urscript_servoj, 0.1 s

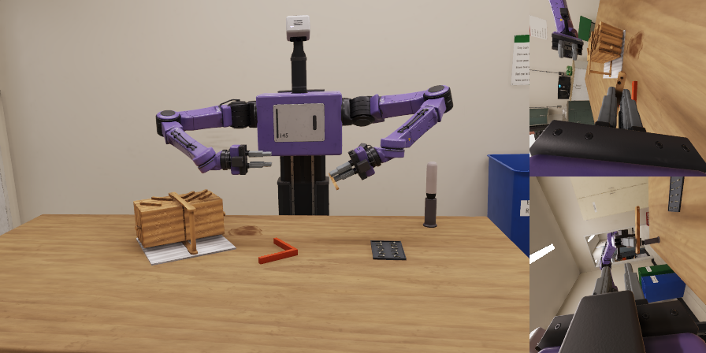R joints 87 66 74 110 23 -55 -9, 460 -86 1034, 0 100 0, 0 0 -100, 23. L joints 123 70 37 119 0 -42 11, 440 133 970, 10 -90 -42, -15 40 -90, 11. Torso joints 734. Base. Camera 2032 111 1324, -97 -13 -21, -12 99 -4
servoj([1.5245, 1.1529, 1.2949, 1.9195, 0.4092, -0.9580, -0.1508]) # right
rq_move(192) # right
servoj([2.1513, 1.2240, 0.6499, 2.0799, -0.0057, -0.7325, 0.1878]) # left
rq_move(226) # left
set_torso([0.734])
set_base([0.000, 0.000, 0.0000])

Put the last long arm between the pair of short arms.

servoj([1.5240, 1.1503, 1.2967, 1.9205, 0.4115, -0.9539, -0.1537]) # right
servoj([1.8677, 1.1540, 0.9281, 2.0991, 0.3014, -0.6806, -0.1538]) # left
rq_move(255) # left
set_base([0.000, 0.000, -0.0004])
